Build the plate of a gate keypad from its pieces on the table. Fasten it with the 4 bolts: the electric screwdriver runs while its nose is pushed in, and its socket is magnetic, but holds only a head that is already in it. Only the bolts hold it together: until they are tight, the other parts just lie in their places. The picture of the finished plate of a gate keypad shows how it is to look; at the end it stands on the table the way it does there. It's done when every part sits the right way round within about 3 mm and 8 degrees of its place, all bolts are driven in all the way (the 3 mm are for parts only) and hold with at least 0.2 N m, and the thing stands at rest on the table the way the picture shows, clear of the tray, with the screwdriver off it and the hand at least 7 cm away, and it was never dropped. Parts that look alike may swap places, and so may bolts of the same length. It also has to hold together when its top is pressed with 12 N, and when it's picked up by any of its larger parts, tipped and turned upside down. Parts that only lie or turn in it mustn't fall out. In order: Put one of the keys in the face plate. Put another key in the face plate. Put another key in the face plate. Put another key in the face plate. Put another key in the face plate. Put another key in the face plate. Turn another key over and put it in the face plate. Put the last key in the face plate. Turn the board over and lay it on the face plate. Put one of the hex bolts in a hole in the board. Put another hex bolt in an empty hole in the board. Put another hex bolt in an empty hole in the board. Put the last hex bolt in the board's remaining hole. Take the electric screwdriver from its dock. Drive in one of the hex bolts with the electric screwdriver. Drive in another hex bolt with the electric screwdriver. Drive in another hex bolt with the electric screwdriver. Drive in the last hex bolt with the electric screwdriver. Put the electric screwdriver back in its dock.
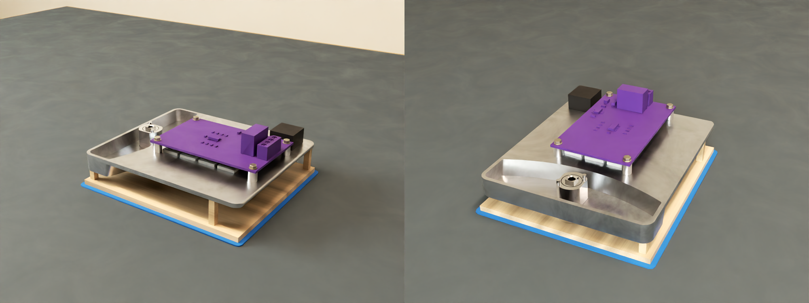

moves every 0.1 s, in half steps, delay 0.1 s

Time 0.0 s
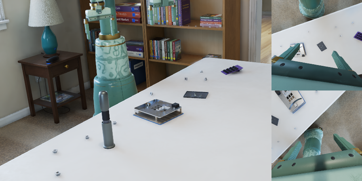C519 R450590704501600505408502460110e411535765 L526584735506600498592496538110e511535807

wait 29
B501495505
B504486514
B507477523
B509469530
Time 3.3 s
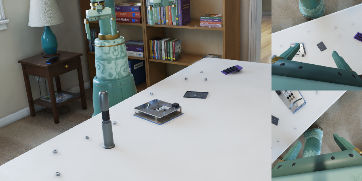C519 R450590701500600504410502456110e408535760 L525584735505600498591496541110e507535806

B512461538
B515455545
B516450550
B518446555
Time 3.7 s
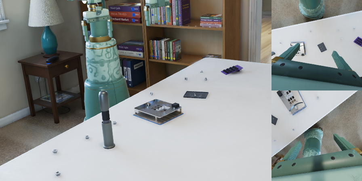C519 R449590690500600504415502447110e400535741 L519584732506600498586496551110e491535800

B519444557
B519442559
B519443557
B518444555
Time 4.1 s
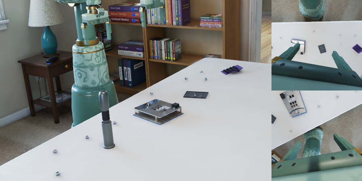C519 R450590674499600505426502433110e393535715 L512584727506600499576496565110e473535789

L502500501 B517448552
B516453548
B513459541
R501498503 B510466533
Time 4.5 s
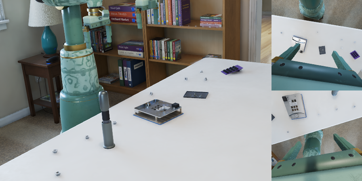C519 R454590659499600505437503423110e391535693 L507584721506600501565496576110e460535778

B508473526
B505483517
B502492508
hold
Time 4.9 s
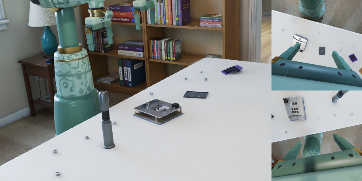C519 R456590653498600505442503419110e391535685 L504584718506600501560496580110e455535773

hold
hold
hold
hold
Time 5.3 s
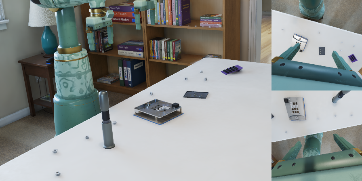C519 R456590653498600504442502419110e391535685 L505584719506600501560496580110e455535773

hold
hold
hold
hold
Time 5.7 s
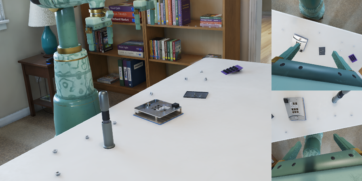C519 R456590653498600504442502419110e391535685 L505584719506600501560496580110e455535773

hold
hold
hold
hold
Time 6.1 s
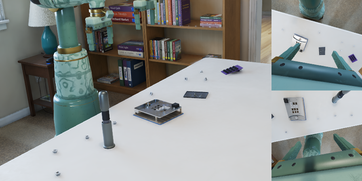C519 R456590653498600504442502419110e391535685 L505584718506600501560496580110e455535773

hold
hold
hold
hold
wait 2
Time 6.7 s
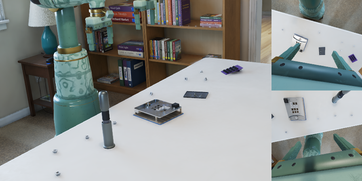C519 R456590653498600504442502419110e391535685 L505584719506600501560496580110e455535773

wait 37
L504500495498502499500
L512502486496508498500e527498509
L524504478494516500500e555494519
L538510477492520499500e579486529
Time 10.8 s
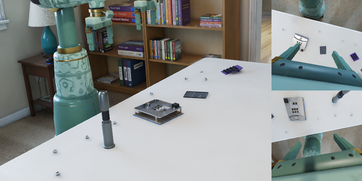C519 R456590653498600504442502419110e391535685 L507584716507600498565497576110e461534774

L552516489492520499500e597476538
L566522514495518502500e610464548
L580524546500510504500e614450554
L595522579502500505500e608440558
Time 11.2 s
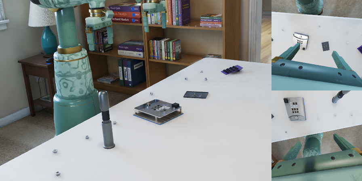C519 R456590653498600504442502419110e391535685 L521589718505600495574499568110e484527783

L607514603505490504500e598432562
L606504614504482500500e581434560
L597494610505478498500e560440553
L575490590503480497500e540452538
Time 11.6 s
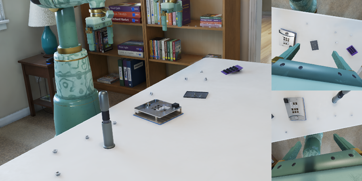C519 R456590653498600504442502419110e391535685 L543591740505600500566497575110e501513795

L546490556501488498500
L519494523
L503498503500498500500
hold
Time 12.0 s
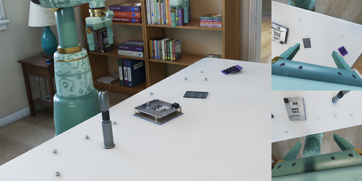C519 R456590653498600504442502419110e391534685 L549590748506600500561496579110e504509798

hold
hold
R502498501
R510496502499498497500
R527490503499496493500e504498480
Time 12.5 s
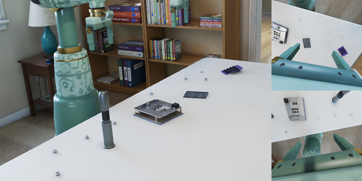C519 R457590653498600504442502418110e391534685 L550590748506600501561496579110e504510798

R548482505498492488500e508494460
R562476508499490487500e514488445
R566474512500488485500e517482433
R557480513501488487500e516476424
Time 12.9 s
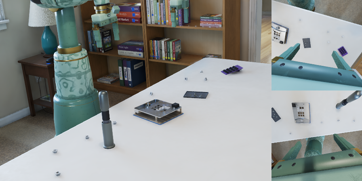C519 R467586655506600503447506415110e394532674 L549590748506600501561496579110e504510798

R543488511503490493500e515468417
R521500502503494497500e512462414
R499510491504498502500e506456414
R480518476503504508500e504454417
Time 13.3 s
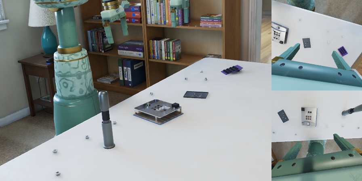C519 R475585656510599504453508412110e397524656 L550590748506600501561496579110e504510798

R464522461502508512500e501452425
R455522453502512512500e495454433
R453518452502516512500e494458446
R459512457502514512500e495466459
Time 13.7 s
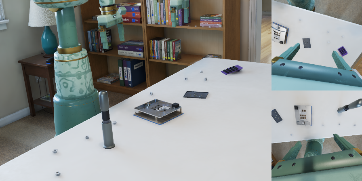C519 R467590648503600504446505416110e396515642 L550590748506600501561496579110e504510798

R470508468501510509500e496476472
R484504482500506504500
hold
hold
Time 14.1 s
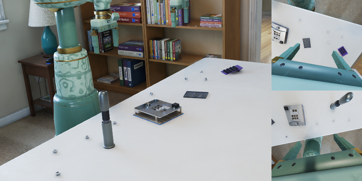C519 R462591642498600504441502420110e395512638 L549590748506600501561496579110e504510798

hold
hold
R498500499
R498504499 L499504502
R497512501e498516504 L499512502e500512500
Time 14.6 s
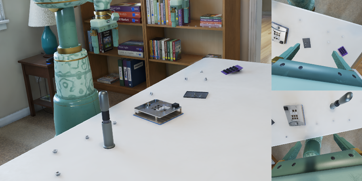C519 R462592642498600505441502420110e395512639 L550590748506600501561496579110e504510798

R499524502e497532503 L498524499e499528502
R499536502e497544503 L498534499e497542501
R500544500e498552506 L500542500e496550500
R500550500e498560506 L500552500e496558498
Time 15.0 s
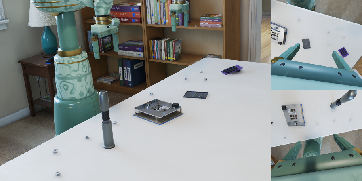C519 R462599642498600505441503420110e395520640 L549597748506600500561496579110e503518797

R500558500e497568503 L499560502e497566501
R500566500e497576501 L500566500e498574504
R500570500e495584496 L500570500e501582507
R500570500e496590490 L500570500e506588511
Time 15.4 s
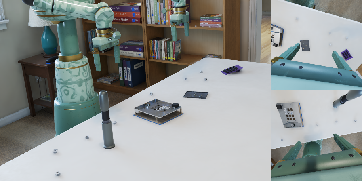C519 R462613642498600505441503420110e395534643 L549611748506600500561496579110e501531795

R500572500e494598484 L500572500e510596517
R500570500e492602477 L501570498e514602523
R502566501e491606470 L503566499e518604529
R502562501e489608465 L502564496e522606535
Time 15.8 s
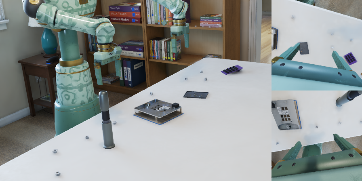C519 R462628642499600505441503420110e395547647 L549626748507600499561496579110e499543793

R502554501e489608459 L503556499e525606539
R502546501e488602456 L503546497e526602541
R502536501e488596456 L504536495e528594542
R503524499e487584458 L503526497e526580541
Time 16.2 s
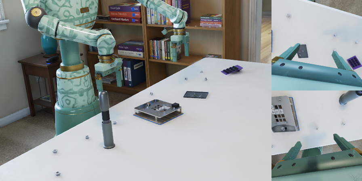C519 R462638642499600504441503419110e395557647 L549637748507600499561496579110e498554793

R503512499e488568460 L503514497e525566539
Re492550466 Le521548533
Re494534474 Le518532525
hold
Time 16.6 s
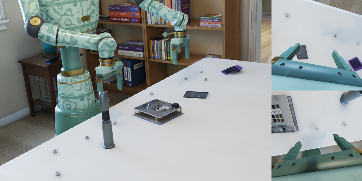C519 R462640642498600504441503419110e393565644 L549638748506600500561496579110e501561797

R500500500
hold
hold
L500500500
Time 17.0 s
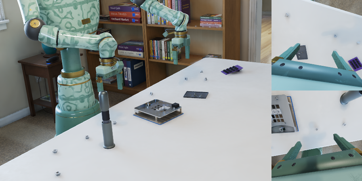C519 R462640642498600504441502420110e393566643 L549638748506600501561496579110e501562797

Le501506507
L499498502
R500498500 Le501512509
hold
Re496514490 Le502514510
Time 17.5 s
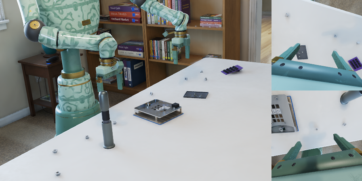C519 R462640642498600505441503420110e393568642 L549638748506600501561496579110e501564799

Le506516511
Re495520487 Le505520513
R500496500e496518490 Le506518511
Re496522490 Le506522511
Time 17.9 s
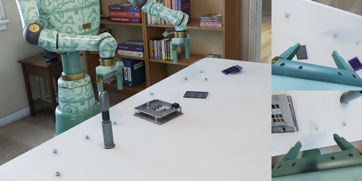C519 R462640642498600504441502420110e392572640 L549638748506600501561496579110e503568801

Re496522488 Le506522511
Re497524486 Le508524512
Re499526487 L500498500e509524515
Re500528485 Le510526513
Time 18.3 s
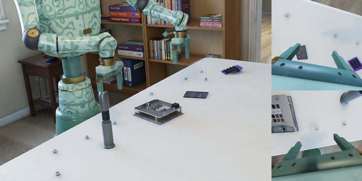C519 R462640642498600504441503419110e391577637 L549638748506600501561496579110e504573804

Re501528483 L500498500e510528513
Re501530483 Le512528512
Re501530481 Le512528512
Re503528482 Le512528512
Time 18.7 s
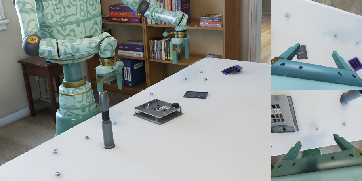C519 R462640642498600504441502419110e391583633 L549638748506600501561496579110e506579807

Re504528480 Le512528512
Re506528481 Le515528511
Re507528479 L500498500e515526511
Re507528477 Le518528510
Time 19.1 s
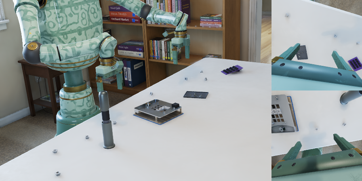C519 R462640642498600504441502419110e392589629 L549638748506600500561496579110e509585810

Re509526478 Le518526510
Re509526478 Le518526510
Re510526476 Le518526510
Re513522475 Le518526508
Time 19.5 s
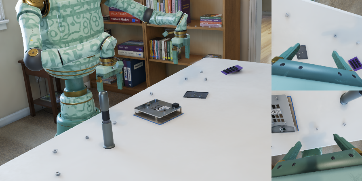C519 R462640642498600504441502419110e393595624 L549638748506600500561496579110e513590812

Re513520475 Le518524508
Re513520475 Le519522506
R500498500500500500500e512518477 Le519520506
R500500500e514518478 Le517520505
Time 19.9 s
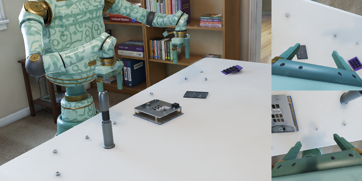C519 R462640642498600504441502419110e396599619 L549638748506600501561496579110e517595813

Re514516478 Le516520504
Re513512479 Le516518504
Re512512481 L498502499e514516504
Re511510483 Le514514504
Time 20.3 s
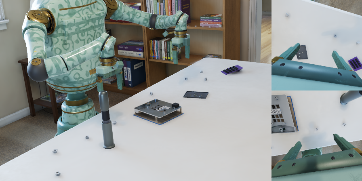C519 R462640642498600504441502419110e398602614 L549638748506600501561496579110e520599814

Re511510483 Le513514501
Re511508485
Re510508487
hold
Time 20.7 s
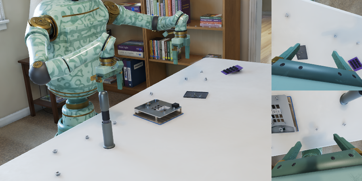C519 R462640642498600504441502419110e400604611 L549638748506600500561496579110e523602815

Re509506489 Le508510501
hold
R500504500e508508490 L500504500e508512501
hold
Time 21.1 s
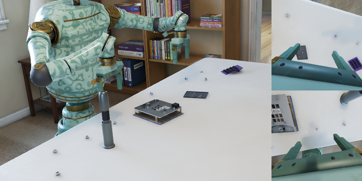C519 R462639642498600504441502419110e402605609 L549638748506600500561496579110e524603815

hold
hold
R497502501e504504495
hold
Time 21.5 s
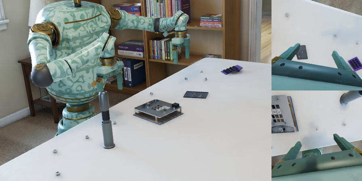C519 R462640642498600504441502419110e402605608 L549638748506600500561496579110e525604815

hold
hold
hold
hold
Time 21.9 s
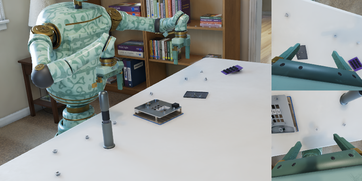C519 R462640642498600504441502419110e402605608 L549638748506600501561496579110e525604815

hold
hold
hold
hold
hold
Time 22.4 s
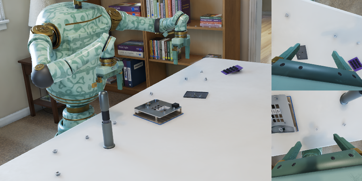C519 R462640642498600504441502419110e402605608 L549638748506600501561496579110e525604815

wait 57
R500500500500500500479
R500514500500504500500
R501532498500510500463
R502554496500526500500
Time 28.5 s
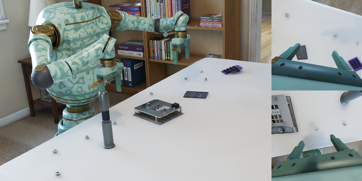C519 R462643642498600504438502421061e402608609 L549638748506600501561496579110e525604815

R500572494500544500473
R500578496500556500500e482550516
R501578498500558500500
R501570498498552499500
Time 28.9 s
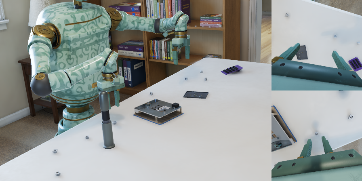C519 R462660641499600505413501450034e399617612 L549638748506600501561496579110e525604815

R499558497498540499500
R501542498499526497500
R503526499501512498500
R503514499
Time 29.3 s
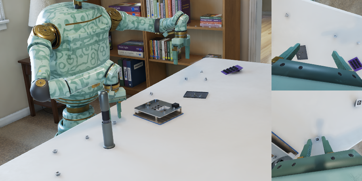C519 R462670641500600505405502469034e397622614 L549638748506600501561496579110e525604815

R500508500
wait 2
R500500500
hold
R499498502500502500500
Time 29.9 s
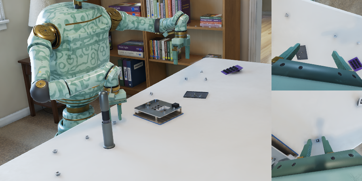C519 R462671641500600505405502469034e397623615 L549638748506600501561496579110e525604815

hold
hold
hold
hold
hold
R500500500
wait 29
R498500499
R498506499
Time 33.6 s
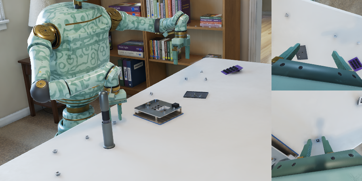C519 R462671641500600505405502470034e397623615 L549638748506600501561496579110e525604815

R496514498
R497518501
R497518501e494516510
R498512499
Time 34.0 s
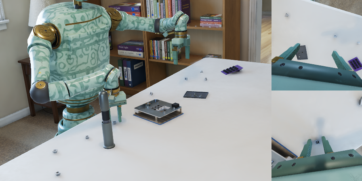C519 R462674641500600505405502470034e396625616 L549638748506600501561496579110e525604815

R498508499
hold
R499502502
R499500502498500499496
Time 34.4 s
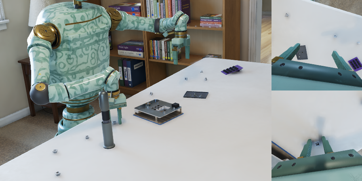C519 R462676641500600505405502470034e395626616 L549639748506600501561496579110e525604815

hold
R500498500500500500496
hold
R500500500500500500496
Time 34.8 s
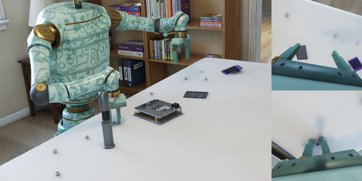C519 R462676641500600504405502470026e396626616 L549638748506600501561496579110e525604815

hold
R497500501500500500496
hold
R500498500500500500496
